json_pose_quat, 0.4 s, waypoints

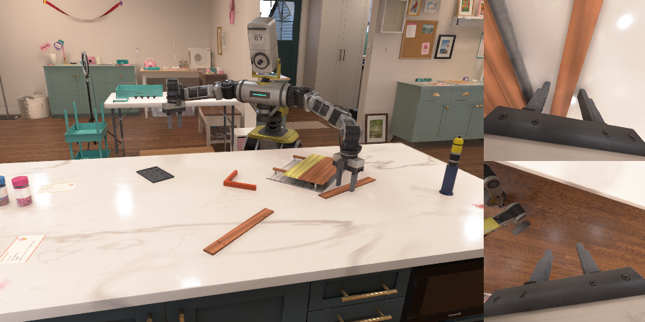R 399 -340 111, 0 0 -100, 93 -36 0, 46. L 500 559 15, 0 0 -100, 43 90 0, 54. Base. Camera 1793 777 559, -83 -43 -34, -47 88 2
{"right": {"position": [0.399, -0.340, 0.111], "rotation": [0.003, -0.824, -0.566, 0.000], "gripper": 0.046}, "left": {"position": [0.500, 0.559, 0.015], "rotation": [0.001, -0.221, -0.975, -0.002], "gripper": 0.054}, "base": [0.000, 0.000, 0.000]}

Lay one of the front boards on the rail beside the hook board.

{"left": {"position": [0.501, 0.559, 0.010], "rotation": [0.001, -0.220, -0.975, -0.002]}}
